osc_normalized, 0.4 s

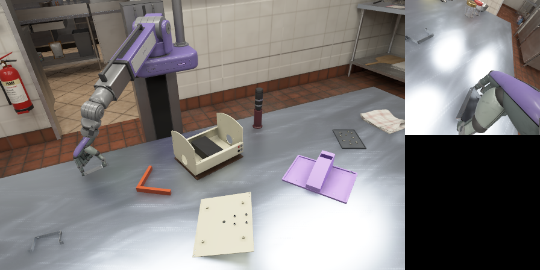R 568 -405 42, 26 25 -93, -8 -96 -28, 45, tips 14 1 122, 15 90 122, 7 33 70, -8 28 64, -17 31 56. Base. Camera 1534 -251 711, -80 26 -53, 34 94 -6

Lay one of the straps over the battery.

[-0.021, 0.006, 0.014, -0.024, -0.514, 0.291, 0.37, 0.000, 0.000, 0.000, 0.000, 0.000, 0.000, 0.000, 0.000, 0.000, 0.000, 0.000, 0.000, 0.000, 0.000, 0.000, 0.000, 0.000, 0.000]
